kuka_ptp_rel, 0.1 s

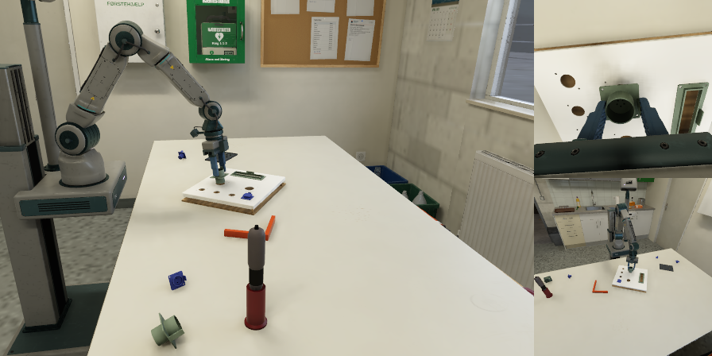R joints 15 27 16 114 -21 35 -131, 541 -31 82, 12 -8 -99, 54 84 0, 44. Torso joints 430. Base. Camera 452 -1444 569, 18 92 -34, 98 -18 2

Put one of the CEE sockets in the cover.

PTP_REL {A1 -0.18, A2 0.14, A3 -0.10, A4 0.14, A5 -0.15, A6 -0.26, A7 0.25}
GRIP(34.2)
